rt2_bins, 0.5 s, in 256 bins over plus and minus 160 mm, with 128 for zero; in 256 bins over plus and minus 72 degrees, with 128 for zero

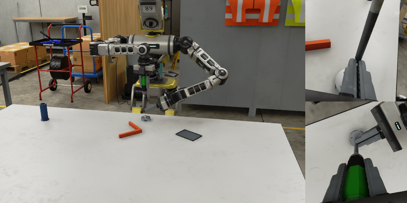R 384 26 207, 1 0 -100, 10 100 0, 27. L 384 38 63, 24 -89 -39, -97 -26 -1, 2. Base. Camera 2005 431 697, -92 -20 -33, -21 98 -1

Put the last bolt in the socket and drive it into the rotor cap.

0 128 128 128 128 128 128 255 128 128 128 128 128 128 139 128 128 128
